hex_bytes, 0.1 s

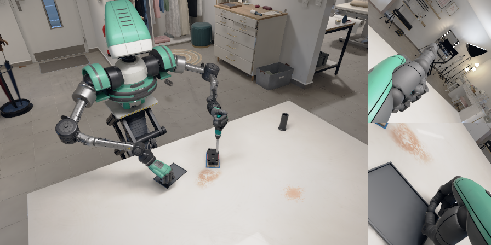R -121 962 870, 8 100 -4, 92 -8 -38, 0, tips 17 40 106, 19 53 108, 7 44 67, -10 41 60, -22 41 54. L 102 685 952, -55 -1 -83, -83 4 55, 0, tips 66 -94 80, 22 -36 65, 5 -35 67, -11 -28 58, -27 -36 69. Base. Camera 1738, -2 58 82, 100 4 0

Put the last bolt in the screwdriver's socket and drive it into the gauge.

80C80180180080979DFFF800800800800800800800800800800800800800800800800800800800800800FFF800800800800800800800800800800800800800800800800800800
